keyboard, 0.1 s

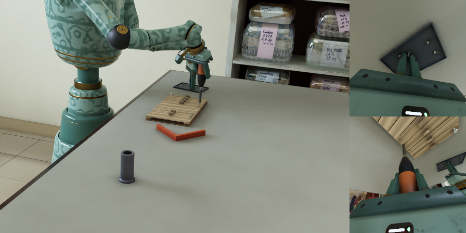R 149 487 1857, 33 89 33, -70 0 71, 37. L 122 628 2157, 0 100 0, -25 0 97, 9. Base. Camera 643, 2 34 94, 100 -6 0

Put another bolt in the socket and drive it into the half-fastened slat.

R> x37
